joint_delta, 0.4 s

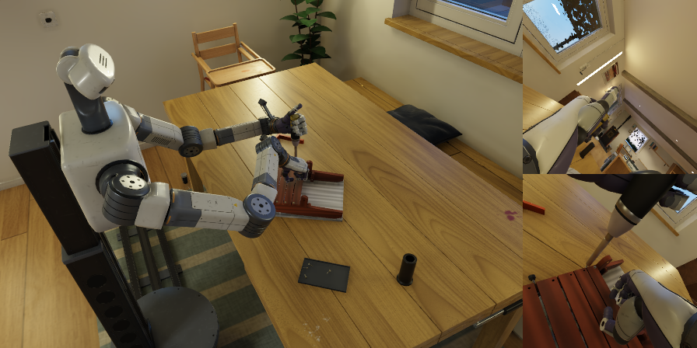R joints 61 10 -75 76 27 -76 68, 643 18 68, 0 1 -100, 100 -5 0, 7, tips 17 32 107, 18 63 108, 6 43 74, -10 40 66, -21 39 59. L joints 45 12 -20 51 136 -68 -14, 656 49 286, -38 -90 24, -90 29 -32, 0, tips 69 -93 80, 22 -49 86, 5 -43 81, -11 -41 78, -29 -45 74. Torso joints 680. Base. Camera 132 -1002 1037, 27 73 -63, 92 -40 -7

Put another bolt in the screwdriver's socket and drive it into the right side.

R500500500501500500500500t500500500i500500500m500500499r500500500l500500500 L496500500499498497495500t496498500i500501497m500500496r500500497l500500498 B500500500
